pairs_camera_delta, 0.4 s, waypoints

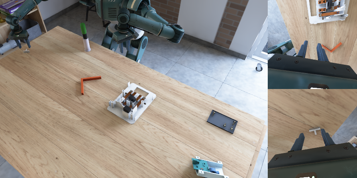R -802 -315 1570, 1 67 74, -100 5 -3, 56. L -52 -226 1219, 0 66 75, -82 42 -38, 31. Base. Camera 1027, 0 -66 -75

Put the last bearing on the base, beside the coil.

R: position x=-8 y=-3 z=+3 rotation rx=+0.1 ry=-0.2 rz=+0.1 | L: position x=+0 y=+0 z=-1 rotation rx=-0.1 ry=-0.5 rz=-0.5 | base forward=+0 left=+0 turn_left=+0.0
